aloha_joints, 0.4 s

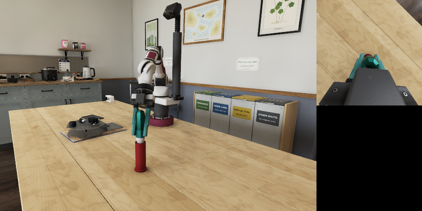R joints -46 54 57 -17 51 -5, 448 447 146, 32 27 -91, 64 -77 0, 31. Camera 809 1027 377, -60 -78 -19, -80 61 1
[-0.803, 0.943, 1.001, -0.297, 0.890, -0.095, 0.39]

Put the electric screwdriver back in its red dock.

[-0.801, 0.950, 0.988, -0.304, 0.909, -0.102, 0.63]
